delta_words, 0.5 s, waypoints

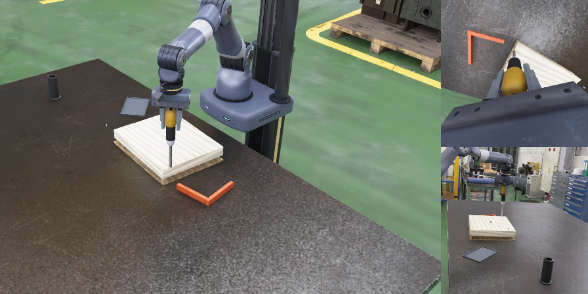R -107 847 1448, 0 100 0, -100 0 9, 36. Base. Camera 1062, 3 54 84, 100 -5 0

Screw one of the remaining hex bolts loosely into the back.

R down 6 tipaway 0 close 36 B500500500
